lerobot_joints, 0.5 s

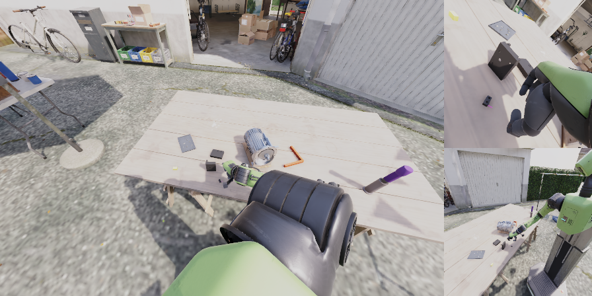R joints -28 40 109 -47 55, 358 -388 44, 8 -6 -99, 90 -42 10, 17, tips 17 24 107, 17 70 108, 6 43 74, -10 40 66. Torso joints 777. Base. Head -48 50. Camera 101 -58 768, 43 -48 -76, -74 -67 0
{"j1.pos": -28.0, "j2.pos": 39.7, "j3.pos": 108.8, "j4.pos": -47.3, "j5.pos": 54.8, "grip.pos": 18, "thumb_x.pos": 16.8, "thumb_y.pos": 24.3, "thumb_z.pos": 106.6, "index_x.pos": 17.1, "index_y.pos": 69.9, "index_z.pos": 107.8, "middle_x.pos": 6.5, "middle_y.pos": 43.5, "middle_z.pos": 74.0, "ring_x.pos": -10.4, "ring_y.pos": 40.2, "ring_z.pos": 66.0, "t1.pos": 777.0, "forward.pos": 0.0, "left.pos": 0.0, "turn_left.pos": 0.0, "pan.pos": -48.0, "tilt.pos": 49.9}

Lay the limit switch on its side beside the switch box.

{"j1.pos": -28.3, "j2.pos": 40.2, "j3.pos": 109.5, "j4.pos": -47.6, "j5.pos": 55.4, "grip.pos": 18, "thumb_x.pos": 16.7, "thumb_y.pos": 24.2, "thumb_z.pos": 106.6, "index_x.pos": 16.5, "index_y.pos": 69.7, "index_z.pos": 107.1, "middle_x.pos": 6.5, "middle_y.pos": 43.4, "middle_z.pos": 73.6, "ring_x.pos": -10.3, "ring_y.pos": 40.2, "ring_z.pos": 66.1, "t1.pos": 763.4, "forward.pos": 0.1, "left.pos": 0.0, "turn_left.pos": 0.0, "pan.pos": -47.9, "tilt.pos": 50.0}
